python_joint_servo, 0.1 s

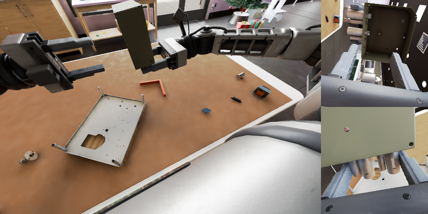R joints 85 71 -95 113 -8 41 -87, 409 -112 1045, 10 98 -14, 99 -12 -11, 74. L joints 77 54 -80 113 -12 32 5, 401 6 1097, -1 -100 -1, -1 -1 100, 54. Torso joints 378. Base. Head -25 54. Camera 106 -31 1241, 53 -25 -81, -42 -91 0
right.servo_j([1.483, 1.235, -1.660, 1.978, -0.143, 0.707, -1.521])
right.gripper.move(0.074)
left.servo_j([1.345, 0.939, -1.402, 1.981, -0.213, 0.555, 0.081])
left.gripper.move(0.054)
torso.move(0.378)
base.move(0.000, 0.000, 0.000)
head.move(-0.437, 0.944)

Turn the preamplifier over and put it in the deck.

right.servo_j([1.454, 1.136, -1.622, 1.957, -0.004, 0.731, -1.712])
right.gripper.move(0.061)
left.servo_j([1.357, 0.883, -1.414, 1.985, -0.228, 0.489, 0.091])
left.gripper.move(0.057)
torso.move(0.376)
head.move(-0.435, 0.944)
